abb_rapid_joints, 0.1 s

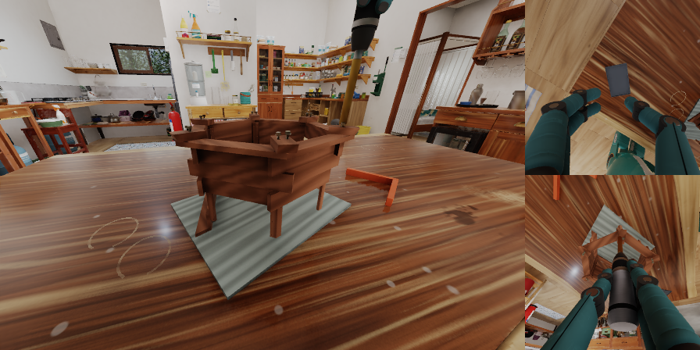R joints 8 136 29 110 -41 65 62, 437 -235 347, 21 26 -94, -89 46 -7, 19, tips 0 -7 154, 12 29 158, -12 29 158. L joints 55 105 -19 88 105 -104 133, 419 524 291, 0 0 -100, 55 -83 0, 33, tips 0 26 146, 12 -24 147, -12 -24 146. Torso joints 425. Base. Head -15 25. Camera 190 -24 231, 88 -24 -42, -26 -97 0
T_ROB_R: MoveAbsJ [7.7,135.8,29.0,109.7,-40.8,64.9,62.1], vmax, fine, tool0;
T_ROB_R: g_MoveTo 18.7;
T_ROB_R: Set_thumb [0.0,-6.5,154.1];
T_ROB_R: Set_index [11.5,29.4,157.9];
T_ROB_R: Set_middle [-11.5,29.1,157.8];
T_ROB_L: MoveAbsJ [55.1,105.1,-18.7,88.4,104.6,-104.4,133.4], vmax, fine, tool0;
T_ROB_L: g_MoveTo 33.1;
T_ROB_L: Set_thumb [0.0,26.0,145.8];
T_ROB_L: Set_index [11.5,-24.4,147.1];
T_ROB_L: Set_middle [-11.5,-24.1,146.3];
Set_torso [425.1];
Set_base [0.0,0.0,0.0];
Set_head [-15.1,24.9];

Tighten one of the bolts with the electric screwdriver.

T_ROB_R: MoveAbsJ [7.5,135.7,28.7,110.2,-41.1,64.4,62.2], vmax, fine, tool0;
T_ROB_R: g_MoveTo 4.1;
T_ROB_R: Set_thumb [0.0,58.7,104.0];
T_ROB_R: Set_index [11.5,-26.2,139.0];
T_ROB_R: Set_middle [-11.5,-27.4,137.8];
T_ROB_L: MoveAbsJ [55.4,105.0,-18.7,88.3,104.4,-104.7,133.5], vmax, fine, tool0;
T_ROB_L: Set_thumb [0.0,25.9,145.9];
T_ROB_L: Set_index [11.5,-24.5,147.0];
T_ROB_L: Set_middle [-11.5,-24.0,146.3];
Set_base [0.0,0.1,0.0];
